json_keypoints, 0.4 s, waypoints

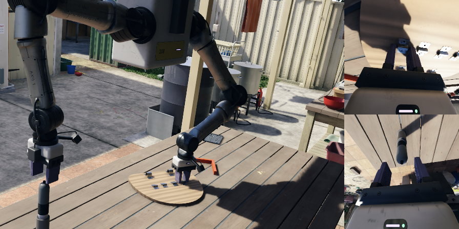R 86 -610 247, 0 0 -100, 100 -3 0, 57. L 194 63 26, 1 -1 -100, -48 -88 0, 28. Base. Camera 885 -1315 801, -47 83 -30, 84 53 13
{"right": {"points": [86.5, -609.8, 366.5, 48.2, -608.5, 246.5, 124.7, -611.0, 246.5]}, "left": {"points": [193.7, 63.7, 145.9, 182.9, 42.0, 26.0, 206.1, 84.2, 25.9]}, "base": [0.0, 0.0, 0.000]}

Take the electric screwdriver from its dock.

{"right": {"points": [86.6, -608.1, 297.5, 48.8, -607.0, 177.4, 125.2, -609.5, 177.7]}, "left": {"points": [193.6, 63.8, 146.0, 182.8, 42.0, 26.0, 206.0, 84.3, 26.0]}}
